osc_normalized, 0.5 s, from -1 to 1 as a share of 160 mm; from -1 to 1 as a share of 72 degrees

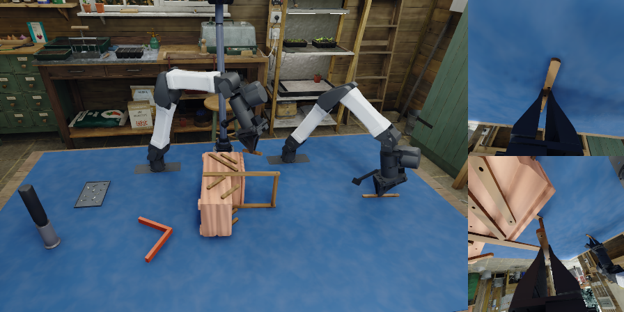R 278 67 207, 31 42 -85, -70 71 10, 10. L 359 577 16, 3 34 -94, -100 9 0, 11. Camera 1113 -134 744, -82 14 -55, 15 99 2

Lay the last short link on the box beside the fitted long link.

[0.104, -0.640, -0.016, -0.120, 0.065, -0.109, 0.84, 0.000, 0.000, 0.000, 0.000, 0.000, 0.000, 0.81]
